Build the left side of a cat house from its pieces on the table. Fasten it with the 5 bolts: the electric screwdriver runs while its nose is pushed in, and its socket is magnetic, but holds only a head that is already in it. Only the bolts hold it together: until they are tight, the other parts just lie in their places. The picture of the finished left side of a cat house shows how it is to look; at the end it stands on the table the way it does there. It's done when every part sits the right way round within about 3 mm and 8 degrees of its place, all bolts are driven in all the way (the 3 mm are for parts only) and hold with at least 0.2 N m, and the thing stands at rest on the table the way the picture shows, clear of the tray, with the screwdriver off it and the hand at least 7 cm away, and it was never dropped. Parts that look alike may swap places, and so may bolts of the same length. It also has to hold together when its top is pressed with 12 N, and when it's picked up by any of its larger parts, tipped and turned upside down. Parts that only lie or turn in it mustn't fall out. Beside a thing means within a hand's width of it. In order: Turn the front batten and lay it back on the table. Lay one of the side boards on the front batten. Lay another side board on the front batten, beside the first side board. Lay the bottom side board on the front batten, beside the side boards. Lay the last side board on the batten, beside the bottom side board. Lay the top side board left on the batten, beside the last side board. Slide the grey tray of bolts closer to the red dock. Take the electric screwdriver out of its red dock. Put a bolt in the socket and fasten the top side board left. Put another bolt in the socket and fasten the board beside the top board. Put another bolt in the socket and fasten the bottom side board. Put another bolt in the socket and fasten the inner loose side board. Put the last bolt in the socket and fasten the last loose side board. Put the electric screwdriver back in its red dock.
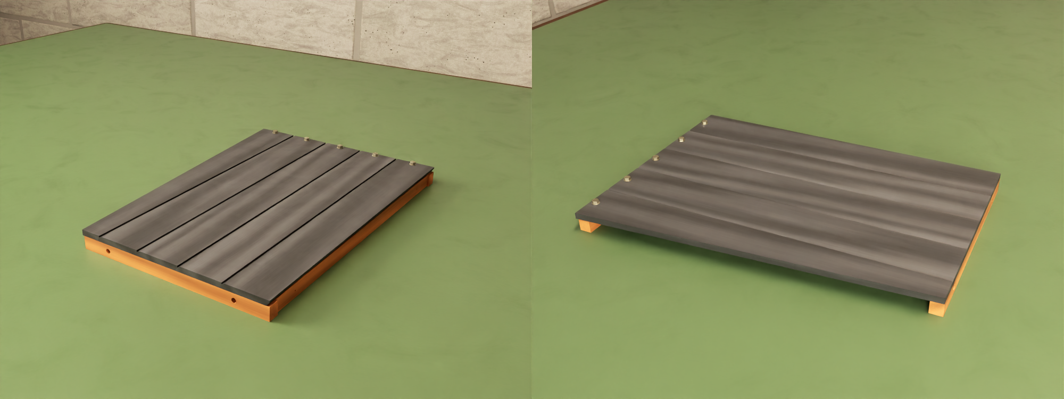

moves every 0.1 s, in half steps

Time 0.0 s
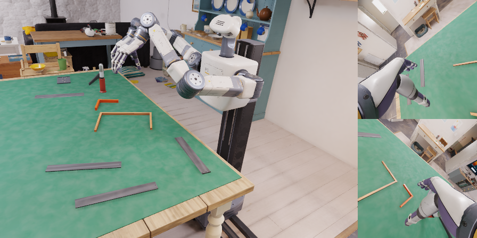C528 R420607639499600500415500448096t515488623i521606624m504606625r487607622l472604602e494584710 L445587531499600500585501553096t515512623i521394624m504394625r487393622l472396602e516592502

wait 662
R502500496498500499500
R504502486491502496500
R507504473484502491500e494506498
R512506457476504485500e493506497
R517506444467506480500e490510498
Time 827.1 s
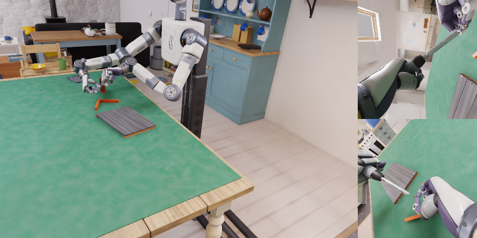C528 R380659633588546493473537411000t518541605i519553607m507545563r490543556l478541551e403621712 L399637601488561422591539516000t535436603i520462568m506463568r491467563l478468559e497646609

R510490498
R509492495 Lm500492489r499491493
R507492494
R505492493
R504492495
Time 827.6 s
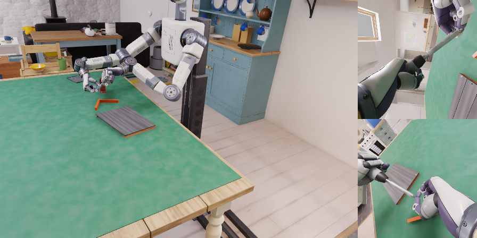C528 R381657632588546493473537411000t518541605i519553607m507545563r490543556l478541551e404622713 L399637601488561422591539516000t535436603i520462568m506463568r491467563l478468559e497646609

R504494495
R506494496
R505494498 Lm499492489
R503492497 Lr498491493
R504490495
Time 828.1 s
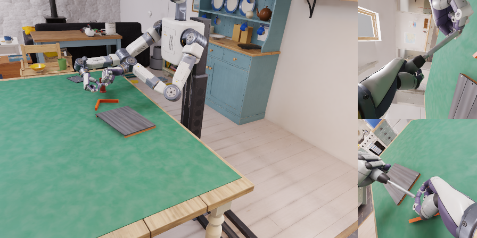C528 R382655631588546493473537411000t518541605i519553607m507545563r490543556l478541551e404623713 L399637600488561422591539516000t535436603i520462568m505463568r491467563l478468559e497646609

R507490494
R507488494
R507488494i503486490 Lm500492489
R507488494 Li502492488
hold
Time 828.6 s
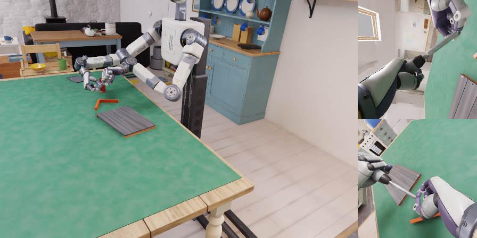C528 R383654630588546493473537411000t516541605i519553607m507545563r490543556l478541551e404623714 L399636600487562422591539516000t535436603i520462568m505463568r490467562l478468559e497646609

hold
Lr499491493
hold
Li501492488
hold
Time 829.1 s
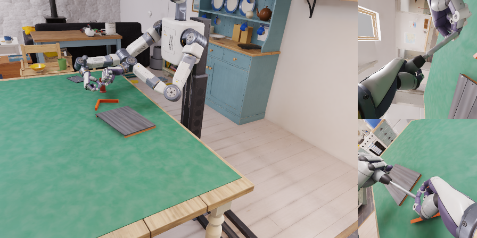C528 R383654630588546493473537411000t518541605i519553607m507545563r490543556l478541551e404623714 L399636600487562422591539516000t535436603i520462568m505463567r490467562l478468559e497646609

R502496496
R501500498
R501500498
Rt503514491
Lr500491493
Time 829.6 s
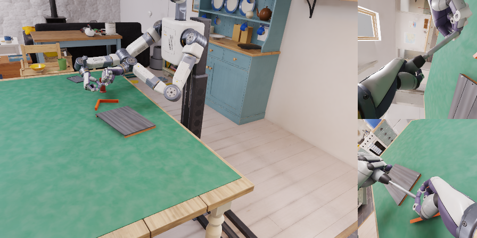C528 R383654630588546493473537411000t518541605i519553607m507545563r490543556l478541551e404623714 L399636600487562422591539516000t535436603i520462568m505463567r490467562l478468559e497646609

hold
hold
Li500492488
hold
hold
Lr499491494
Li501492488m501492489
hold
hold
Lr498491493
Lm500492489
hold
hold
hold
hold
hold
Lm499492489r499491493
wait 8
Lm500492490
hold
Lr500491493
hold
Li502492488
hold
hold
hold
Li501492488r499491493
hold
hold
hold
Lr498491494l500490489
Lm501492490
hold
Lr499491493
Li500492488
Lm500492489
hold
Rt504514491
hold
Lm499492489
R501498498t503512493i502488492
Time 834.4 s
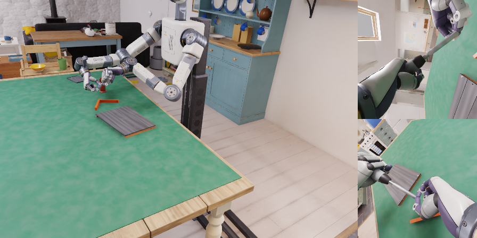C528 R383654630588546493473537411000t518541605i519553607m507545563r490543556l478541551e404623714 L399636600487561422591539516000t535436603i520462568m505463568r491467563l478468560e497646609

Rt501505498i501495497
Rt500499500i500501500 Li501492488
Rt500497500i500503500 Ll499491488
Rt500495501i499505500
Rt500496500
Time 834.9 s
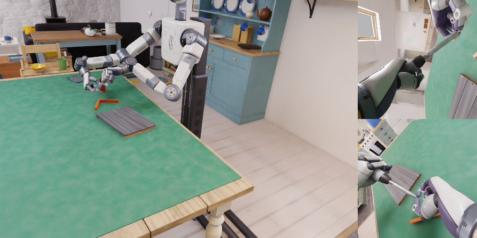C528 R383654630588546493473537411000t518538606i519556607m507545563r490543556l478541551e404623713 L399637600487561422591539516000t535436603i520462568m505463568r491467563l478468559e497646609

hold
Ri500502500m500500501r500500501
Lm500492489
hold
Rt500499500m500499503r500499502l500499501
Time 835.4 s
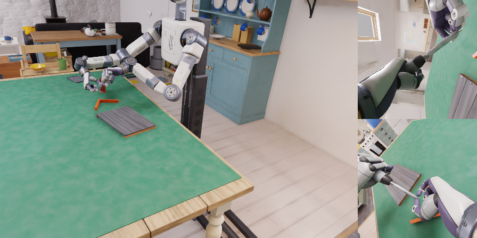C528 R383654630588546493473537411001t518536605i519559607m507545564r490543557l478541551e404623713 L399637601488561422591539516000t535436603i520462568m505463568r491467563l478468559e497646609

R499502502t500499501i500500501m500499506r500498503l501497503
R496506505m500499507r501496504l500498505
R492512508t500499501m500500506r500498504 Li502492488
R489514511m500500505r500498503l500500503
R489516511i499500500r500500502
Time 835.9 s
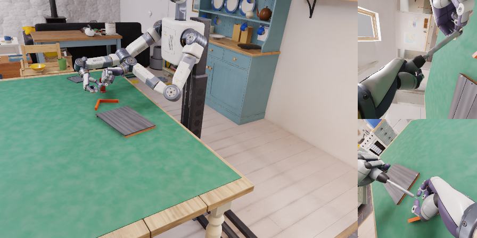C528 R382656631588546493473537411002t518535606i519559608m507544572r490540562l478539556e404623713 L399637601488561422591539516000t535436603i520462568m505463568r491467563l478468559e497646609

R488516512r500500502l501500502 Ll500490488
R492512509r500500502
Rr500500502l500500502
Li501492488
Rr500501501l500500501
Rr500501501 Lm501492489
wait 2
Li500491489
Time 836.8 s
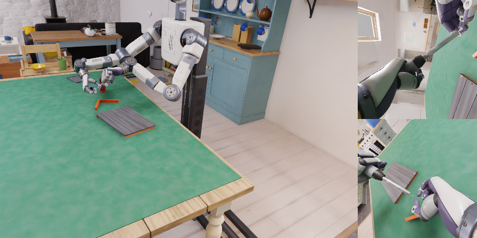C528 R380658633588546493473537411002t518534607i518559608m507543574r490540566l479539559e403622713 L399637601488561422591539516000t535436603i520462568m506463568r491467563l478468559e497646609

Lm500492489
hold
Li501492488
hold
Lm499492489
hold
hold
hold
Ll499491488
hold
hold
hold
Lr500491492
hold
hold
hold
Lr499491493
hold
Lm500492489
hold
Lr498491493
hold
Li501492487l500490488
hold
hold
hold
hold
Lr499491493
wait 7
Li502492488
hold
hold
hold
hold
hold
Li501492487
hold
Lr499491494
Lm501492490
hold
Li500492488
hold
Lm500492489r499491493l499491488
hold
hold
Lm499492489
hold
hold
hold
Li501492488
hold
hold
hold
hold
hold
hold
Ll500490488
hold
hold
hold
hold
Lm500492489
Li502492488
hold
hold
hold
hold
Li501492488
hold
hold
hold
hold
hold
Li500492488
hold
hold
hold
hold
hold
Ll499491488
Li501492488
R500502500 L500498500500502500500
R497506501 L499500497496504498500
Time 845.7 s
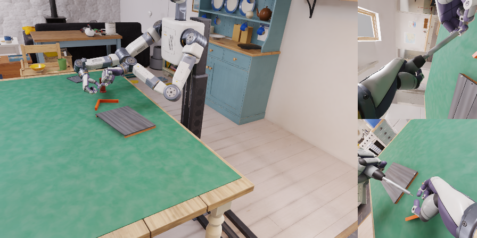C528 R380658633588546493473537411002t518534607i518559608m507543574r490540566l479539559e403622713 L399637601488561422591539516000t535436603i520462568m505463568r491467563l478468559e497646609

R496510500498500504500t499489500i499511500 L498500495492506494500
R498516495496502509500t498481503i497522505 L495502491486512492500
R504522484492502514500t498481511i496528516 L492502488482516490500
R511528470489504521500t499476517i498532516 L491502485477520488500
R519528456486504527500t500472513i500523509 L490500483474522485500
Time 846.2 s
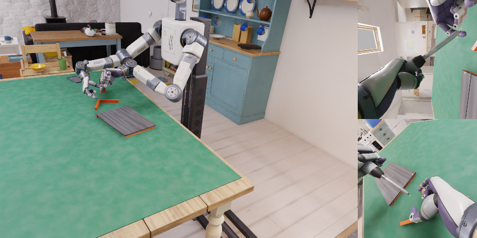C528 R380663631585552490470531410034t516516614i514586621m507544574r490540566l479539559e405625713 L398637598484552416594534503000t535436603i520462568m505463568r491467563l478468559e499644604

R525528446484506532500t502477505 L489502480474524485500
R526526444482506532500t500487500i501505499 L489502480474524485500
R526524450486506529500t499495499 L491502481473524486500
R519520460488504523500 L490502483473524486500
R514514471490504518500 L491504481474522485500
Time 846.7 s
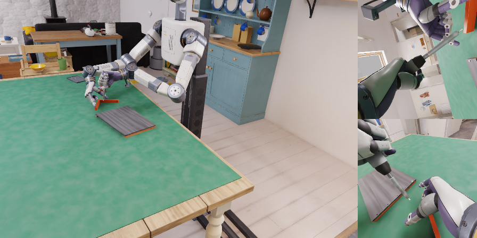C528 R385670617567571478461509409070t516489623i515604624m507544574r490540566l479539559e412633714 L394638593471532410595517475000t535436603i520462568m505463568r491467562l478468559e504639593

R510508482493502510500 L491502481474522485500l500490488e513468455
Rt500499500 L491502481474524485500
L491500481474522485500
L493502482478520486500
L493500486482516490500i502492488
